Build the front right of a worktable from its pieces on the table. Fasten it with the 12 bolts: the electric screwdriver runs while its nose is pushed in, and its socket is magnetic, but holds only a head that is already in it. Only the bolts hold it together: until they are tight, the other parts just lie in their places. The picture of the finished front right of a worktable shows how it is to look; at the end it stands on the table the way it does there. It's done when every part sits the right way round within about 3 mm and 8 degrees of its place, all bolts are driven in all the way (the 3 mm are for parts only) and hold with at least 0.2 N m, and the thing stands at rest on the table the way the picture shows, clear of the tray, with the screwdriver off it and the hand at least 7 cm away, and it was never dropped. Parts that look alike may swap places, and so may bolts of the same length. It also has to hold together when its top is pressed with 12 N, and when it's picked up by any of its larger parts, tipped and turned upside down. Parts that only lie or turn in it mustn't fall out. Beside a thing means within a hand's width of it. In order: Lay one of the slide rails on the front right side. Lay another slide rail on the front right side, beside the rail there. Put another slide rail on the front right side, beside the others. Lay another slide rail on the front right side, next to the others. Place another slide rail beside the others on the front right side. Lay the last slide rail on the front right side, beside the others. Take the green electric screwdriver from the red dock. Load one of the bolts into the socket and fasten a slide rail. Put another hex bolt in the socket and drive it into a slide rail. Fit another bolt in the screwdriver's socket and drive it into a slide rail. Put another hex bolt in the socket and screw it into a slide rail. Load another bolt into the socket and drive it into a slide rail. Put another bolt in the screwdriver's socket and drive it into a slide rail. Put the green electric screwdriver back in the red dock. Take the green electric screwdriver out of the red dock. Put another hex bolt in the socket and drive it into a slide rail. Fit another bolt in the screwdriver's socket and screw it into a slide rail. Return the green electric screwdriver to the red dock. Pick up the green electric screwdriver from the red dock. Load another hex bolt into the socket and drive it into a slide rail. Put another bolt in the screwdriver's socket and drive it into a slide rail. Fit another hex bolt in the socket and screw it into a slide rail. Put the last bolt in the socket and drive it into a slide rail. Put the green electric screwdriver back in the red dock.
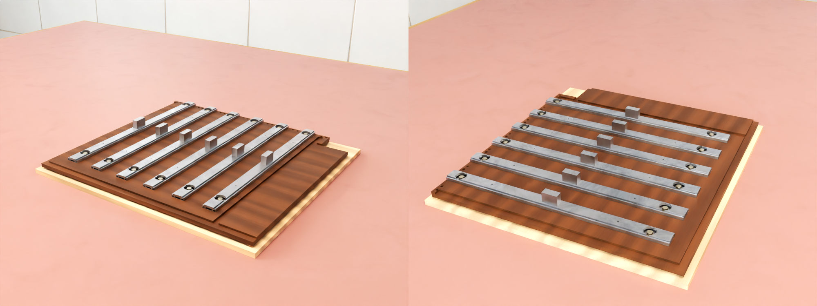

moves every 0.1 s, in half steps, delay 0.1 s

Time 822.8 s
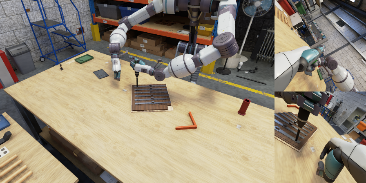C537 R457698553500600500501500400000t524543633i527573635m509554593e468627691 L491657557460490591591501541000t585384598i531442599m507447592e626605493

hold
hold
hold
hold
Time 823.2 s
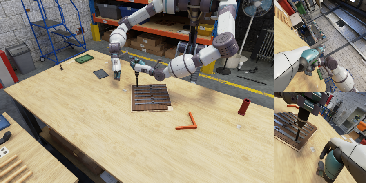C537 R457698553500600500501500400000t524543633i527573635m509554593e468627691 L491657557460490591591501541000t585384598i531442599m507447592e626605493

hold
hold
hold
hold
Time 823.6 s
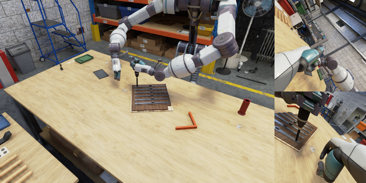C537 R457698553500600500501500400000t524543633i527573635m509554593e468627691 L491657557460490591591501541000t585384598i531442599m507447592e626605493

hold
hold
L500502500
L498504502
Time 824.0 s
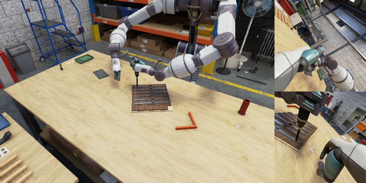C537 R457698553500600500501500400000t524543633i527573635m509554593e468627691 L491657557460490591591501541000t585384598i531442599m507447592e626605493

L499508504
L500508502
L500508500
L500506500
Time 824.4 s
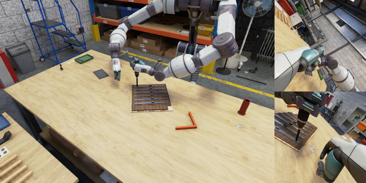C537 R457698554500600500501500400000t524543633i527573635m509554593e468627691 L490658558460491591591502541000t585384598i531442599m507447592e626606494

hold
hold
hold
hold
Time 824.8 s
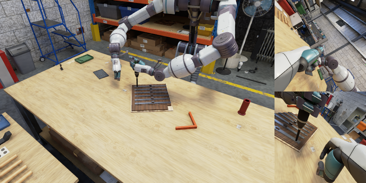C537 R457698554500600500501500400000t524543633i527573635m509554593e468627691 L490658558460491591591502541000t585384598i531442599m507447592e626606494

L500506500
hold
L500506500
hold
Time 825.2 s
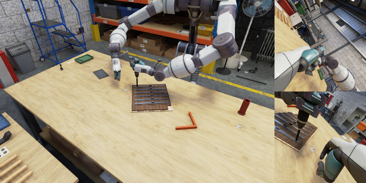C537 R457698554500600500501500400000t524543633i527573635m509554593e468627691 L490658558460491591591502541000t585384598i531442599m507447592e626606494

L498506498
hold
hold
Lm500500495
